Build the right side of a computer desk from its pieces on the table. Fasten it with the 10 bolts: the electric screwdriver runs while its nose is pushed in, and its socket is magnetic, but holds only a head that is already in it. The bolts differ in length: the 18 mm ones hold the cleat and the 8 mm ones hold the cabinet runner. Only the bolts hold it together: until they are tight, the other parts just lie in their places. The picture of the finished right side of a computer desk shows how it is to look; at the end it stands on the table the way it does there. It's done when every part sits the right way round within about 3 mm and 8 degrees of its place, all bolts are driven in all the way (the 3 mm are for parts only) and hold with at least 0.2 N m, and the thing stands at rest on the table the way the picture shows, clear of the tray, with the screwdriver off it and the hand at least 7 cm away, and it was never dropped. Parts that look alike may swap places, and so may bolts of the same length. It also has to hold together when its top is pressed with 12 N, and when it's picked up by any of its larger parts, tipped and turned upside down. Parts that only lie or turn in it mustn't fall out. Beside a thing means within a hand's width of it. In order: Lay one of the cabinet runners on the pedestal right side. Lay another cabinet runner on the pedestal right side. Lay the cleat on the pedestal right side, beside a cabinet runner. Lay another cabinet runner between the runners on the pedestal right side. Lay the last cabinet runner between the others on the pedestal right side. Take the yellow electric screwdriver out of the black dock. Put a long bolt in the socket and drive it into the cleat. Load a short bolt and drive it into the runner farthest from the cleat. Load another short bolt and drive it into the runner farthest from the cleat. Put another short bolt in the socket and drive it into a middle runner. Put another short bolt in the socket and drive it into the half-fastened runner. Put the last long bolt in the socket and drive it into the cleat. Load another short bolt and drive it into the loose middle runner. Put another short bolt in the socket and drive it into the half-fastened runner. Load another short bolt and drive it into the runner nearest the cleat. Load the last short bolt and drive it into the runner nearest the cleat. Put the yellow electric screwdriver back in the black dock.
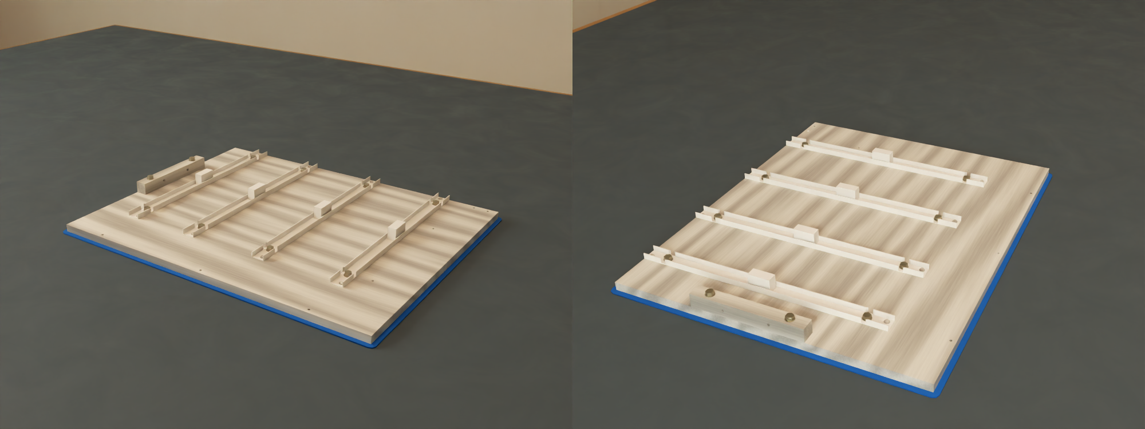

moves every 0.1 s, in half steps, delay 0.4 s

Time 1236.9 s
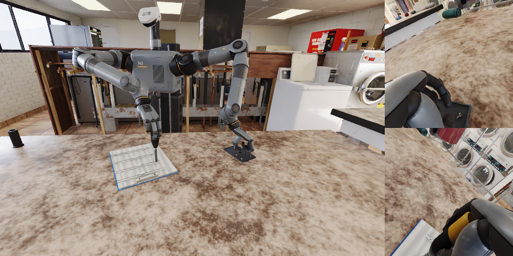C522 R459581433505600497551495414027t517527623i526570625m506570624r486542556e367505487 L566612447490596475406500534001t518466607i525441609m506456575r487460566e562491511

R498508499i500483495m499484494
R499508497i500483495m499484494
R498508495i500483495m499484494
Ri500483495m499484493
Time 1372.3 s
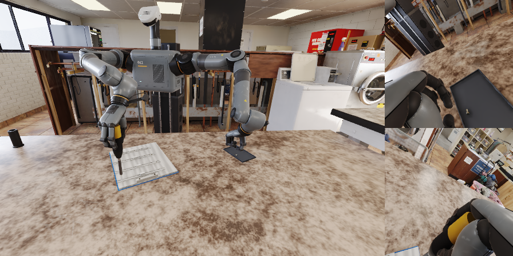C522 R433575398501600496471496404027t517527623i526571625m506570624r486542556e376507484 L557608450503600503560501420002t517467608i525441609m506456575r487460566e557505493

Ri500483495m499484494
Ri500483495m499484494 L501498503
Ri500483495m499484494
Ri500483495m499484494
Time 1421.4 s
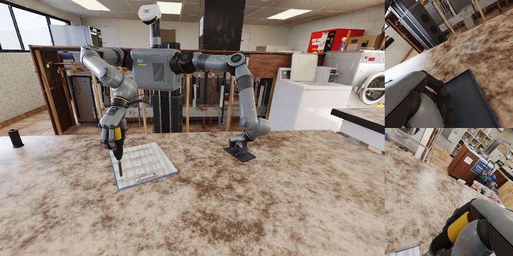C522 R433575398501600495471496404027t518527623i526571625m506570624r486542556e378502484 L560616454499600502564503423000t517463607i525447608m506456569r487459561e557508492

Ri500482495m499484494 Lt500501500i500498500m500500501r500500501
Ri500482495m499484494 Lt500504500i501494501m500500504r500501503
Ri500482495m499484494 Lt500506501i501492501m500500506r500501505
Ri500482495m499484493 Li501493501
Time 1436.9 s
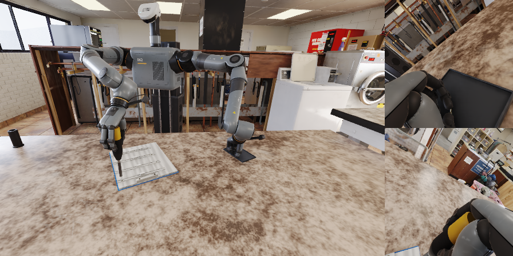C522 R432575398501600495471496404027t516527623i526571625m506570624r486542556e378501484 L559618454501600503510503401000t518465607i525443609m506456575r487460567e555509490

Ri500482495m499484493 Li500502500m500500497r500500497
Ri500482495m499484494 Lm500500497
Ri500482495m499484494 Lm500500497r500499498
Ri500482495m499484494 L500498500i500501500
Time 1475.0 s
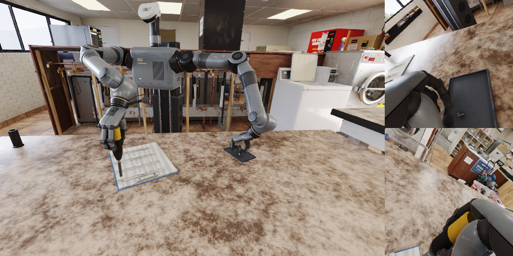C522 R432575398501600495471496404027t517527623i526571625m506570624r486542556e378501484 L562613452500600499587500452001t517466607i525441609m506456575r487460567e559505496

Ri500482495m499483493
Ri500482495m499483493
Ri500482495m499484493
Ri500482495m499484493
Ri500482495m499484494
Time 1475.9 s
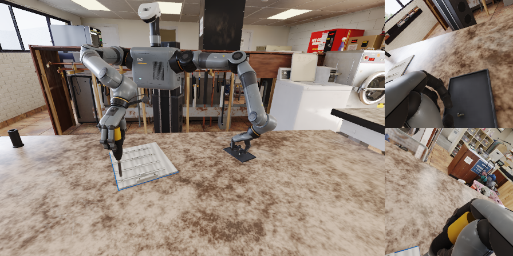C522 R432575398501600495471496404027t517527623i526571625m506570624r486542556e378501484 L562613452500600499587500452001t517466607i525441609m506456575r487460567e559505496

Ri500482495m499484493
Ri500482495m499484493
Ri500482495m499484493
Ri500482495m499484494
Ri500482495m499484494
Ri500482495m499484494
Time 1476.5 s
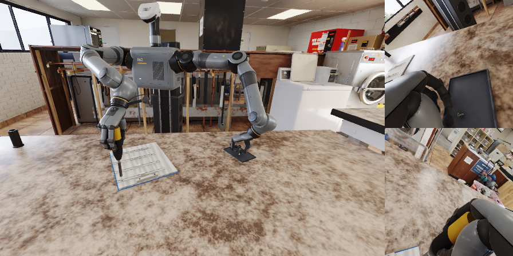C522 R432575398501600495471496404027t517527623i526571625m506570624r486542556e378501484 L562613452500600499587500452001t517466607i525441609m506456575r487460567e559505496

Ri500482495m499484494
Ri500482495m499484494
Ri500482495m499484494
Ri500482495m499484493
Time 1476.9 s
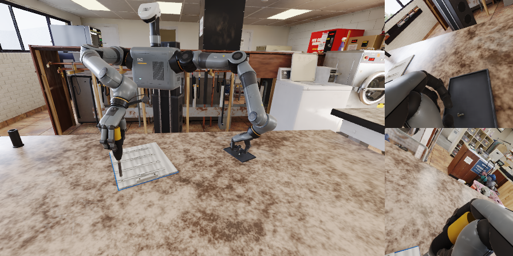C522 R432575398501600495471496404027t517527623i526571625m506570624r486542556e378501484 L562613452500600499587500452001t517466607i525441609m506456575r487460567e559505496

Ri500482495m499484493
Ri500482495m499484494
Rt504533487i500482495m499484494
Ri500482495m499484494
Ri500482495m499484494
Ri500482495m499484494
Ri500482495m499484494
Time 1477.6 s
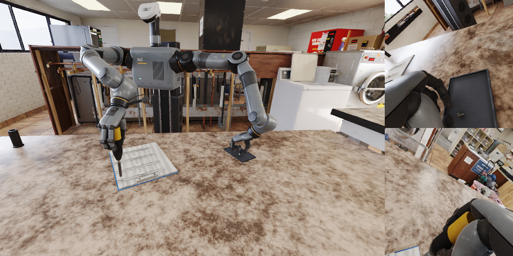C522 R432575398501600495471496404027t517527623i526571625m506570624r486542556e378501484 L562613452500600499587500452001t517466607i525441609m506456575r487460567e559505496

Ri500482495m499484493
Ri500482495m499484493
Ri500482495m499484494
Ri500482495m499484494
Ri500482495m499484494
Ri500482495m499484494
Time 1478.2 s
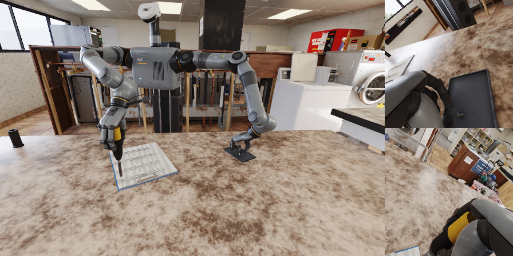C522 R432575398501600495471496404027t517527623i526571625m506570624r486542556e378501484 L562613452500600499587500452001t517466607i525441609m506456575r487460567e559505496

Ri500482495m499484494
Ri500482495m499484494
Ri500482495m499484493
Ri500482495m499484493
Ri500482495m499484494
Ri500482495m499484494
Ri500482495m499484494
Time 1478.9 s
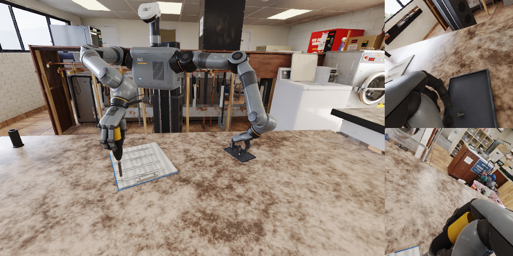C522 R432575398501600495471496404027t517527623i526571625m506570624r486542556e378501484 L562613452500600499587500452001t517466607i525441609m506456575r487460567e559505496

Ri500482495m499484494
Ri500482495m499484494
Ri500482495m499484494
Ri500482495m499484493
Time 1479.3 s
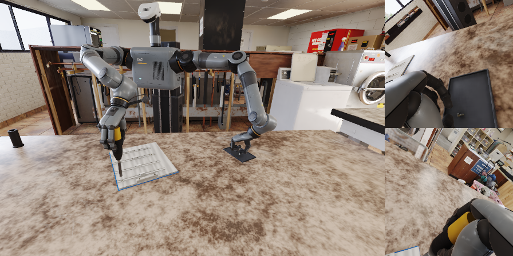C522 R432575398501600495471496404027t517527623i526571625m506570624r486542556e378501484 L562613452500600499587500452001t517466607i525441609m506456575r487460567e559505496

Ri500482495m499484493
Ri500482495m499484494
Ri500482495m499484494
Ri500482495m499484494
Ri500482495m499484494
Ri500482495m499484494
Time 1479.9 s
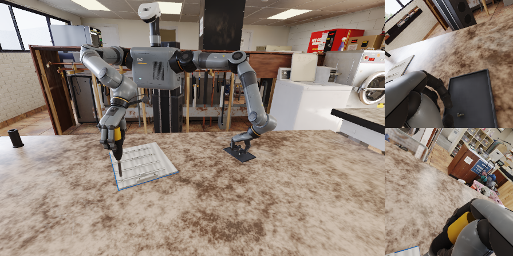C522 R432575398501600495471496404027t517527623i526571625m506570624r486542556e378501484 L562613452500600499587500452001t517466607i525441609m506456575r487460567e559505496

Ri500482495m499484494
Ri500482495m499484494
Ri500482495m499484493
Ri500482495m499484493
Ri500482495m499484494
Ri500482495m499484494
Ri500482495m499484494 L501504503500506500500t500502500i500498500
Ri500482495m499484494 L505512507500514500500
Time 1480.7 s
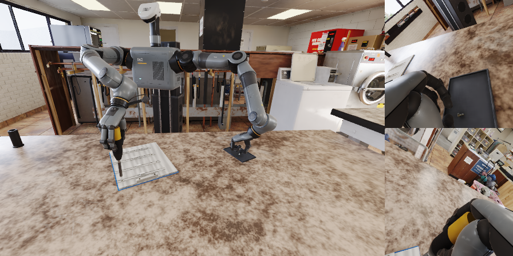C522 R432575398501600495471496404027t517527623i526571625m506570624r486542556e378501484 L562613452500600499587500452001t517466607i525441609m506456575r487460567e559505496

Ri500482495m499484494 L507518508500516500500
Ri500482495m499484494 L505520507500512500500
Ri500482495m499484494 L502514505e494506490
Ri500482495m499484493e500500500
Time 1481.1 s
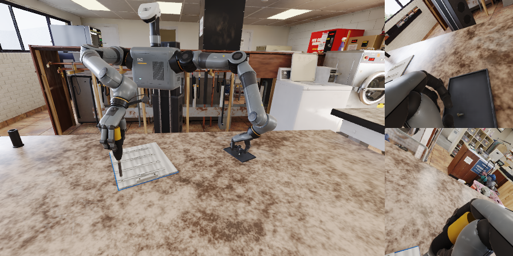C522 R432575398501600495471496404027t517527623i526571625m506570624r486542556e378501484 L563614453500600499586500449003t517467607i525440609m506456575r487460567e559506496

Ri500482495m499484493 Le499500497
Ri500482495m499484494
Ri500482495m499484494 L500498500
Ri500482495m499484494
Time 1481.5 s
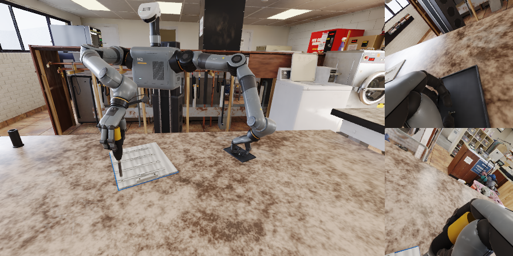C522 R432575398501600495471496404027t517527623i526571625m506570624r486542556e378501484 L564617454500600500582500443004t517468607i525439609m506456575r487460567e558509494

Ri500482495m499484494
Ri500482495m499484494 L500500500
Ri500482495m499484494 L500502500
Ri500482495m499484494
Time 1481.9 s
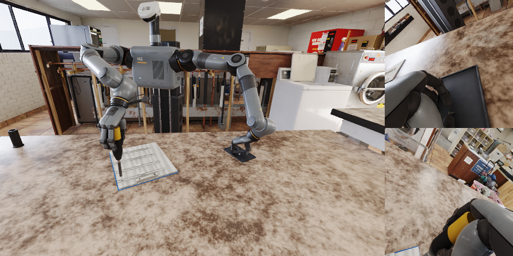C522 R432575398501600495471496404027t517527623i526571625m506570624r486542556e379501484 L563617454500600499582500443004t517468607i525439609m506456575r487460567e558508494

Ri500482495m499484494
Ri500482495m499484493 L500502500
Ri500482495m499484493
Ri500482495m499484494 L499498502t501501501
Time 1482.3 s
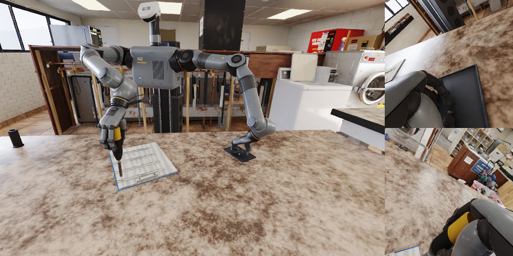C522 R432575398501600495471496404027t517527623i526571625m506570624r486542556e379501484 L564618454500600499582500443004t517468607i525439609m506456575r487460567e558509494

Ri500482495m499484494
Ri500482495m499484494 L500500500
Ri500482495m499484494
Ri500482495m499484494 Lt500501500
Ri500482495m499484494 Lt499501500
Ri500482495m499484494
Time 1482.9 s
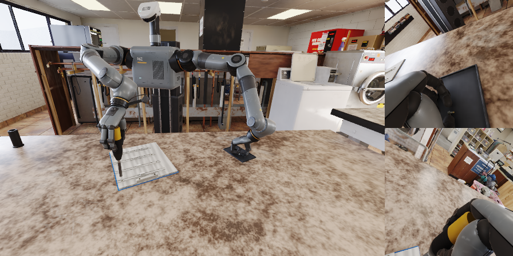C522 R432575398501600495471496404027t517527623i526571625m506570624r486542556e379501484 L564618454500600499582500443004t518468608i525439609m506456575r487460567e558509494

Ri500482495m499484494
Ri500482495m499484494
Ri500482495m499484493
Ri500482495m499484493
Ri500482495m499484494
Ri500482495m499484494
Ri500482495m499484494
Ri500482495m499484494
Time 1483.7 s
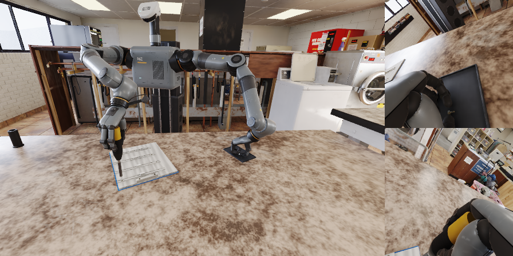C522 R432575398501600495471496404027t517527623i526571625m506570624r486542556e379501484 L564618454500600499582500443005t517469607i525439609m506456575r487460567e558509494

Ri500482495m499484494 Lt500498500i500502500
Ri500482495m499484494 Lt500495500i499505500
Ri500482495m499484494 L501502503
Ri500482495m499484494 Li499505500
Ri500482495m499484494 L500502500t500497500i499504500
Ri500482495m499484493 L500504500i499504500
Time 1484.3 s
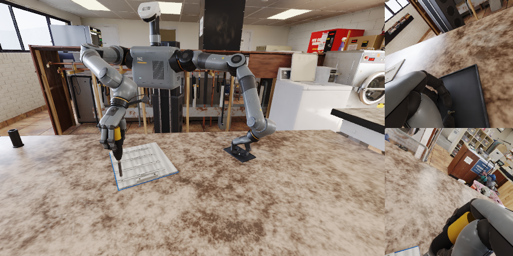C522 R432575398501600495471496404027t517527623i526571625m506570624r486542556e379501484 L564618454500600499582500443002t517467607i525441609m506456575r487460567e558509494

Ri500482495m499484493 Lt500501500i500500499
Ri500482495m499484494 Lt501500499i500501499m500500498r500500498
Ri500482495m499484494 Lm500500497r500500497
Ri500482495m499484494 Li500502500m500500497r500500497
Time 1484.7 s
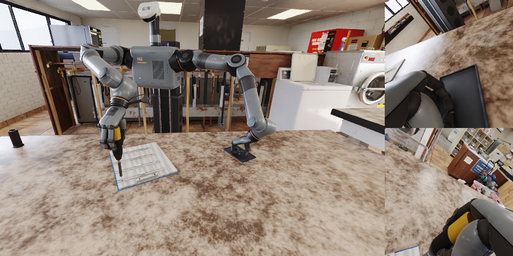C522 R432575398501600495471496404027t517527623i526571625m506570624r486542556e379501484 L564618454500600499582500443000t517463607i525446609m506456575r487460567e558509494

Ri500482495m499484494 Lt500499500m500500497r500500497
Ri500482495m499484494 Lm500500497r500499498
Ri500482495m499484494 Lr500499498
Ri500482495m499484494
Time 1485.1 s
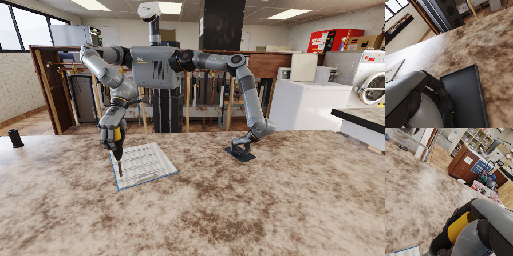C522 R432575398501600495471496404027t517527623i526571625m506570624r486542556e379501484 L564618454500600499582500443000t517464606i525446608m506456572r487460564e558509494

Ri500482495m499484494
Ri500482495m499484494
Ri500482495m499484494
Ri500482495m499484493
Ri500482495m499484493
Ri500482495m499484494
Ri500482495m499484494
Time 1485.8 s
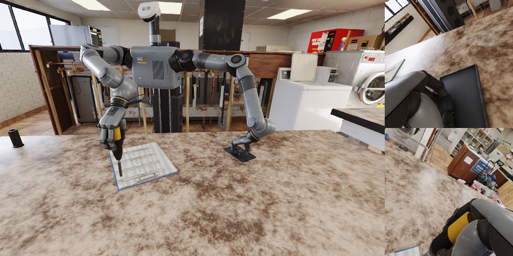C522 R432575398501600495471496404027t517527623i526571625m506570624r486542556e379501484 L564618454500600499582500443000t517464606i525447608m506456569r487459561e558509494

Ri500482495m499484494
Ri500482495m499484494
Ri500482495m499484494
Ri500482495m499484494
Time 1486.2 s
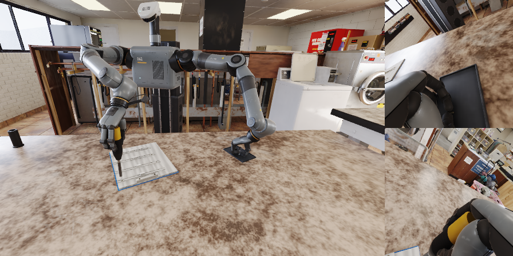C522 R432575398501600495471496404027t517527623i526571625m506570624r486542556e379501484 L564618454500600499582500443000t517464606i525447608m506456569r487459561e558509494

Ri500482495m499484494 L500502500
Ri500482495m499484494
Ri500482495m499484494
Ri500482495m499484494
Ri500482495m499484494
Ri500482495m499484493 L500496500
Ri500482495m499484493 L501486498500498500500
Ri500482495m499484494 L501484498500486500500
Ri500482495m499484494 L500490500500470500500t500498500
Ri500482495m499484494 L500496500500460500500
Ri500482495m499484494 L500498500500452500500i500502499
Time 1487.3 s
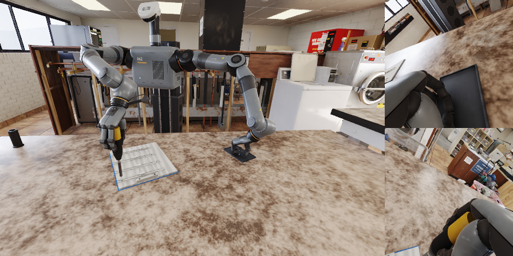C522 R432575398501600495471496404027t517527623i526571625m506570624r486542556e379501484 L564617454500600499582500443000t517464607i525447609m506456569r487459561e558508494

Ri500482495m499484494 L502498501499448502500
Ri500482495m499484494 L502498501499448502500
Ri500482495m499484494 L502498501500454500500
Ri500482495m499484494 L500500500500462500500
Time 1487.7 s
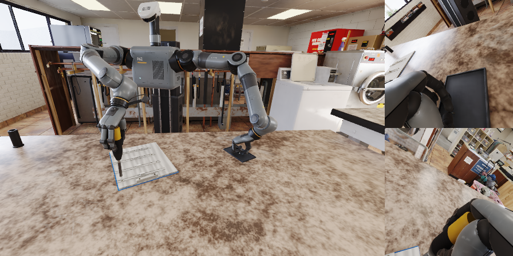C522 R432575398501600495471496404027t517527623i526571625m506570624r486542556e379501484 L564616453500600500594500465000t517464607i525447609m506456569r487459561e560506497

Ri500482495m499484494 L500504500498476499500
Ri500482495m499484494 L502510501498490499500
Ri500482495m499484494 L501510503t501499500i500501500
Ri500482495m499484494
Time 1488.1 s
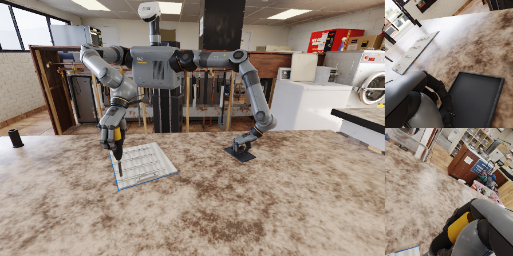C522 R432575398501600495471496404027t517527623i526571625m506570624r486542556e379501484 L564615453500600500600500501000t517463607i524447608m506456569r487459561e561502501

Ri500482495m499484493 L500496500500500500500i500501500
Ri500482495m499484493 Lt500499500
Ri500482495m499484494 Li500501500
Ri500482495m499484494
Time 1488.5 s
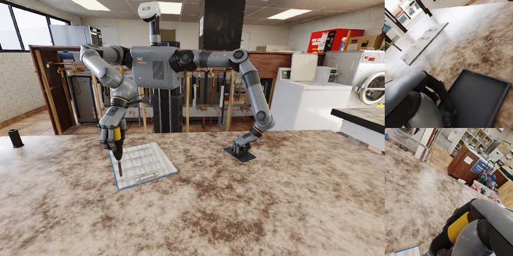C522 R432575398501600495471496404027t517527623i526571625m506570624r486542556e379501484 L564617453500600499600500509000t517462607i524449608m506456569r487459561e561503501

Ri500482495m499484494
Ri500482495m499484494
Ri500482495m499484494 Lt500501500i500499500m500500501r500500501
Ri500482495m499484494 Lt500504500i501494500m500500504r500501504
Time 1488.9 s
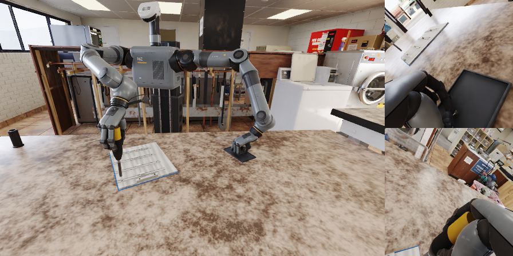C522 R432575398501600495471496404027t517527623i526571625m506570624r486542556e379501484 L564617453500600499600500509000t517462607i524449608m506456569r487459561e561503501

Ri500482495m499484494 Lt500506501i501490501m500500506r500501505
Ri500482495m499484494
Ri500482495m499484494 Lt500503500r500500502
Ri500482495m499484494
Ri500482495m499484494 Lt500501500
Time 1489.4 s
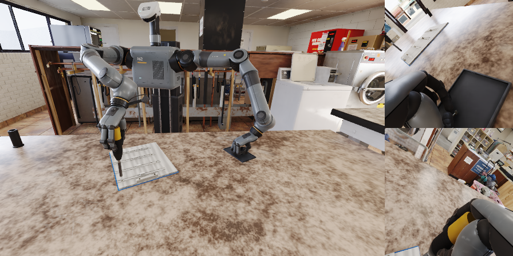C522 R432575398501600495471496404027t517527623i526571625m506570624r486542556e379501484 L564617453500600499600500509000t517465607i525443609m506456573r487460565e561503501

Ri500482495m499484494
Ri500482495m499484493
Ri500482495m499484493 L502496501
Ri500482495m499484494 L502490501
Ri500482495m499484494 L499486502
Ri500482495m499484494 L499490502
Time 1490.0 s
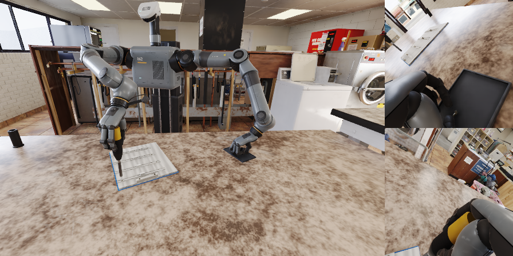C522 R432575398501600495471496404027t517527623i526571625m506570624r486542556e379501484 L564617453500600499600500509005t517469608i525439609m506456575r487460567e561503501

Ri500482495m499484494
Ri500482495m499484494
Ri500482495m499484494
Ri500482495m499484494
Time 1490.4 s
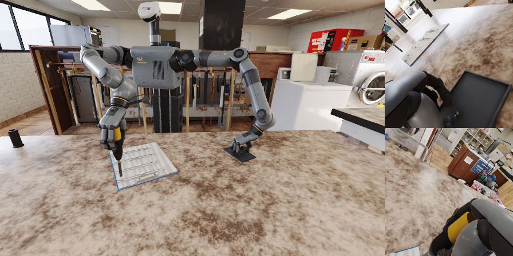C522 R432575398501600495471496404027t517527623i526571625m506570624r486542556e379501484 L564615453501600499600500509005t517469608i525439609m506456575r487460567e562501502

Ri500482495m499484494 L499492502t500498499i500502499
Ri500482495m499484494 L499482502t501495498i500504498m500500498r500500498
Ri500482495m499484494 L500468500t501493497i499507496m500500497r500500497
Ri500482495m499484494 L502454501t501493497i499507496m500500497r500500497
Ri500482495m499484494 L504454502t499502502i500498502m500500502r500500502
Ri500482495m499484493 L501466503
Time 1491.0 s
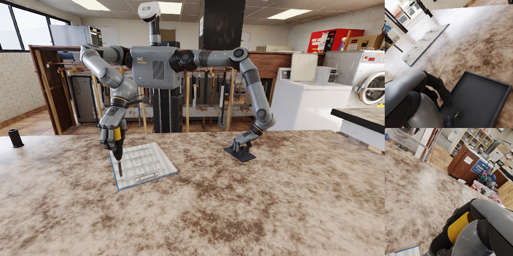C522 R432575398501600495471496404027t517527623i526571625m506570624r486542556e379501484 L564614453500600499600500509003t517468607i525440609m506456575r487460567e562500503

Ri500482495m499484493 L499480502
Ri500482495m499484494
Ri500482495m499484494 L500498500t500501500
Ri500482495m499484494
